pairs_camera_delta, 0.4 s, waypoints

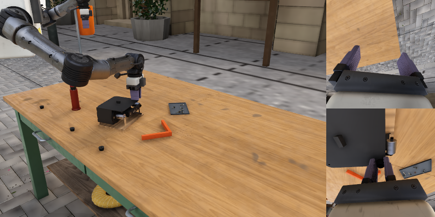R -130 -58 1399, 2 92 39, 29 -37 88, 19. L -501 -541 1893, 2 92 39, -22 -38 90, 94. Base. Camera 1363, -2 -92 -39

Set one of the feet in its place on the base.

R: position x=+0 y=+0 z=+0 grip=+11 | base forward=+0 left=+0 turn_left=+0.0
